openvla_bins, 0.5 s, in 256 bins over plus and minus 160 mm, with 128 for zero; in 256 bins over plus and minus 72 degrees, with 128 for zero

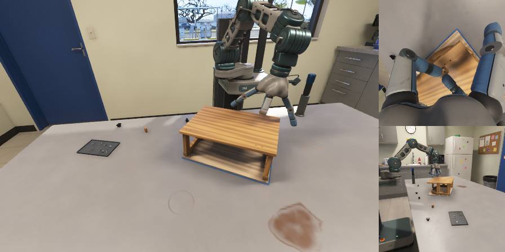R 279 -44 664, -12 81 57, -45 47 -76, 7, tips 0 -12 128, 114 0 146, 0 13 127, -114 0 146. Base. Camera 448, -4 -86 -51

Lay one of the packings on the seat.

140 136 129 128 127 128 8 128 128 128 128 128 128 128 128 127 128 128 128 128 128 128
